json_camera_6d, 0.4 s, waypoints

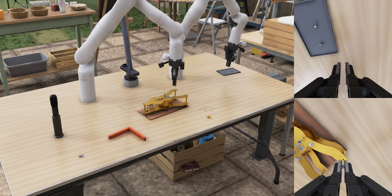R 163 -99 1922, 1 90 44, 17 -43 89, 5. L 568 -244 2264, -15 91 39, 25 42 -87, 10. Camera 876, -1 -90 -44
{"right": {"position": [0.163, -0.099, 1.922], "rotation": [-0.986, -0.068, 0.154, 0.168, -0.431, 0.887], "gripper": 0.005}, "left": {"position": [0.568, -0.244, 2.264], "rotation": [0.956, 0.031, 0.292, 0.254, 0.416, -0.873], "gripper": 0.010}}

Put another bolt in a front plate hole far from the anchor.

{"right": {"position": [0.163, -0.099, 1.921], "rotation": [-0.986, -0.068, 0.153, 0.168, -0.431, 0.887], "gripper": 0.000}, "left": {"position": [0.632, -0.266, 2.358], "rotation": [0.975, -0.099, 0.197, 0.221, 0.421, -0.880], "gripper": 0.010}}
